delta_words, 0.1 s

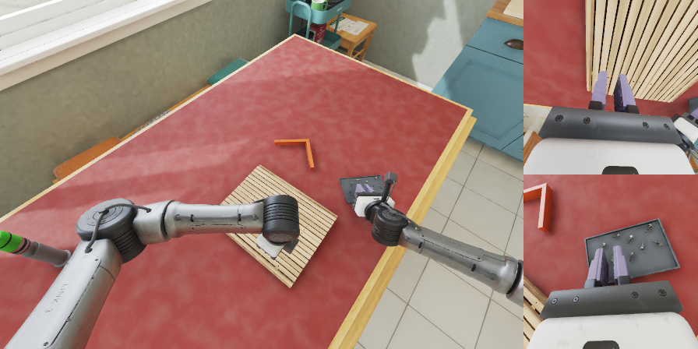R 324 642 345, 1 50 87, 100 0 -1, 13. L 38 592 163, 1 100 -1, 63 0 78, 16. Base. Head 0 58. Camera 680, 0 84 54, 100 0 0

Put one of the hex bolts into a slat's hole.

R down 8 away 9 tipaway 0 L right 0 B500500500 E499500
